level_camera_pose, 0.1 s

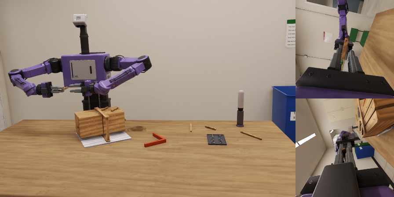R -553 290 1676, 99 0 -14, 0 100 0, 11. L -493 289 1701, -99 0 14, 0 100 0, 24. Base. Camera 1324, -1 21 98, 100 4 0
R362572669599500486500600500011 L377572675401500514500600500024 B500500500

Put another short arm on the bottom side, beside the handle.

R362572669599500486500600500000 L373572676
